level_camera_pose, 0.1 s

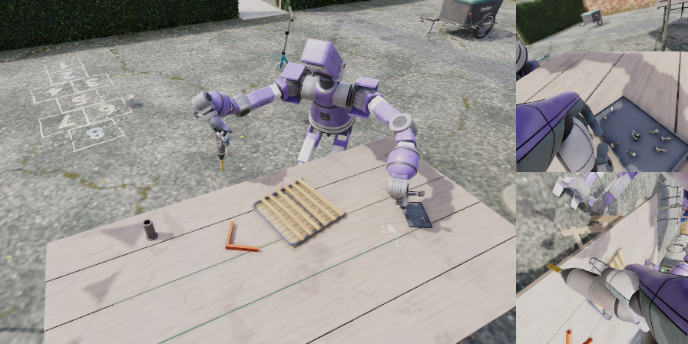R -176 841 1155, -6 64 -77, 87 41 27, 0, tips 70 93 79, 21 42 88, 5 40 76, -13 43 49. L 623 1035 969, 27 95 -18, -31 -9 -95, 4, tips 18 -33 106, 18 -61 108, 7 -44 74, -10 -40 66. Base. Camera 1063, -1 64 76, 100 1 0
R456710539494564423587541527000t500500500i500500500m500500500r500500500 L656759492527595482469491405004t500500500i500500500m500500500r500500500 B500500500

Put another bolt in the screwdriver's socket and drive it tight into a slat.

Rt495502502i500499494m500502494r500502498 L658761491528595485478491403004
